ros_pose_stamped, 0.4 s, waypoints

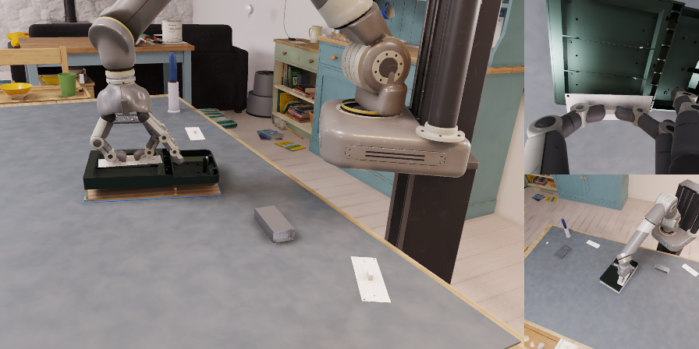R 587 81 94, -6 -2 -100, -92 -39 7, 14, tips 0 -22 157, 30 104 172, 0 15 160, -30 104 172. Base. Camera 199 1090 490, 8 -92 -37, -99 -11 5
pose: {position: {x: 0.5871, y: 0.0806, z: 0.0936}, orientation: {x: 0.834, y: -0.551, z: -0.019, w: 0.027}}
gripper: {position: 0.0136}
thumb: {thumb_x: 0.0000, thumb_y: -0.0216, thumb_z: 0.1574}
index: {index_x: 0.0303, index_y: 0.1043, index_z: 0.1718}
middle: {middle_x: 0.0000, middle_y: 0.0152, middle_z: 0.1601}
ring: {ring_x: -0.0303, ring_y: 0.1043, ring_z: 0.1718}
base: {forward: 0.0000, left: 0.0000, turn_left: 0.000}

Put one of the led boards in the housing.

pose: {position: {x: 0.6072, y: 0.0591, z: 0.0730}, orientation: {x: 0.814, y: -0.579, z: -0.016, w: 0.024}}
gripper: {position: 0.0000}
thumb: {thumb_x: 0.0000, thumb_y: -0.0191, thumb_z: 0.1561}
middle: {middle_x: 0.0000, middle_y: 0.0114, middle_z: 0.1577}
ring: {ring_x: -0.0303, ring_y: 0.1045, ring_z: 0.1713}
